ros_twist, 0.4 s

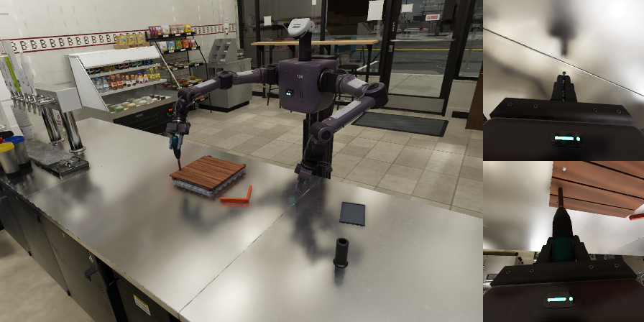R 775 -265 187, 49 29 -82, -50 87 0, 36. L 519 325 55, 16 -29 -94, 86 50 -1, 2. Base. Camera 1479 1051 751, -60 -68 -42, -73 68 -6

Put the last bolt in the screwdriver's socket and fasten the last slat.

right_twist: {linear: {x: 0.001, y: 0.000, z: -0.001}, angular: {x: 0.00, y: 0.00, z: 0.00}}
right_gripper: {position: 0.026}
left_twist: {linear: {x: 0.019, y: -0.179, z: 0.008}, angular: {x: 0.04, y: -0.51, z: -1.11}}
left_gripper: {position: 0.000}
cmd_vel: {linear: {x: 0.000, y: 0.000}, angular: {z: 0.000}}
